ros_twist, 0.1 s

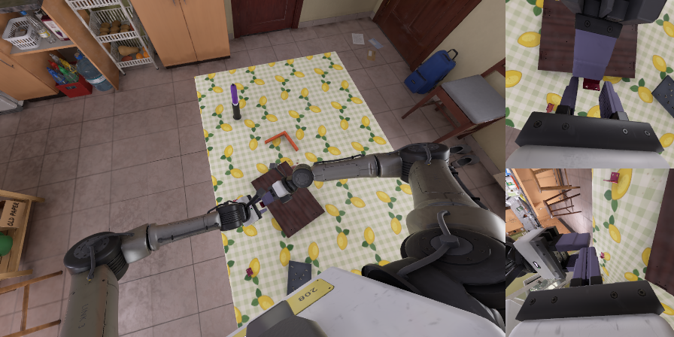R 309 -140 168, 0 82 -57, 0 -57 -82, 0. L 301 -105 155, 0 -65 -76, -100 0 1, 36. Base. Camera 209 -27 872, 32 -17 -93, -48 -88 0

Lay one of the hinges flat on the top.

right_twist: {linear: {x: 0.006, y: -0.044, z: 0.026}, angular: {x: -0.08, y: 0.04, z: 0.09}}
right_gripper: {position: 0.000}
left_twist: {linear: {x: 0.008, y: 0.059, z: 0.046}, angular: {x: 0.00, y: 0.00, z: 0.00}}
left_gripper: {position: 0.036}
cmd_vel: {linear: {x: 0.000, y: 0.000}, angular: {z: 0.00}}
